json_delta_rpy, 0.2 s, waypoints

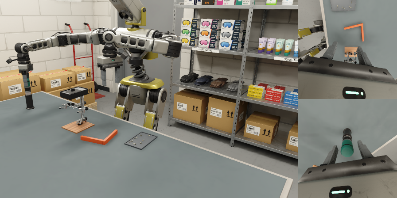R 450 -521 165, 0 0 -100, -72 -70 0, 62. L 480 131 275, 0 0 -100, 95 -30 0, 62. Base. Camera 1419 835 595, -83 -44 -33, -48 88 2

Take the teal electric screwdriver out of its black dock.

{"right": {"position": {"x": 0.0, "y": 0.0, "z": -25.0}, "rotation": {"roll": 0.0, "pitch": -0.1, "yaw": 0.0}}, "left": {"position": {"x": 0.0, "y": 0.0, "z": -0.1}, "rotation": {"roll": 0.0, "pitch": -0.1, "yaw": 0.1}}}
